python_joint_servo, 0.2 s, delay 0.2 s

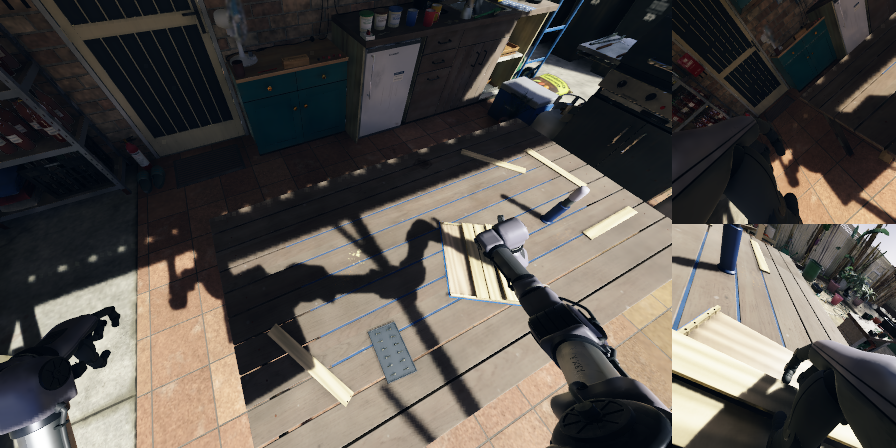R joints 4 46 55 20 -79 117, 278 -749 785, 12 5 -99, -68 -72 -12, 21, tips 15 22 109, 23 70 110, 5 45 63, -12 43 56, -28 40 51. L joints 18 28 107 32 -85 -1, 545 385 987, 0 0 -100, -98 18 0, 30, tips 16 -16 109, 24 -77 110, 5 -44 74, -11 -40 66, -27 -38 60. Torso joints 578. Base. Head -28 56. Camera 223 -33 1600, 49 -26 -83, -47 -88 0
right.servo_j([0.068, 0.809, 0.955, 0.344, -1.375, 2.035])
right.gripper.move(0.021)
right.move_thumb(0.015, 0.022, 0.109)
right.move_index(0.023, 0.070, 0.110)
right.move_middle(0.005, 0.045, 0.063)
right.move_ring(-0.012, 0.043, 0.056)
right.move_little(-0.028, 0.040, 0.051)
left.servo_j([0.309, 0.484, 1.863, 0.560, -1.487, -0.016])
left.gripper.move(0.030)
left.move_thumb(0.016, -0.016, 0.109)
left.move_index(0.024, -0.077, 0.110)
left.move_middle(0.005, -0.044, 0.074)
left.move_ring(-0.011, -0.040, 0.066)
left.move_little(-0.027, -0.038, 0.060)
torso.move(0.578)
base.move(0.000, 0.000, 0.000)
head.move(-0.488, 0.978)

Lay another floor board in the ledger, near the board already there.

right.servo_j([0.063, 0.801, 0.953, 0.328, -1.362, 2.047])
right.gripper.move(0.006)
right.move_thumb(0.019, 0.043, 0.101)
right.move_index(0.022, 0.051, 0.100)
right.move_ring(-0.012, 0.042, 0.056)
right.move_little(-0.027, 0.040, 0.051)
left.move_thumb(0.016, -0.015, 0.109)
left.move_index(0.023, -0.077, 0.109)
left.move_ring(-0.012, -0.040, 0.066)
left.move_little(-0.027, -0.038, 0.059)
head.move(-0.486, 0.978)
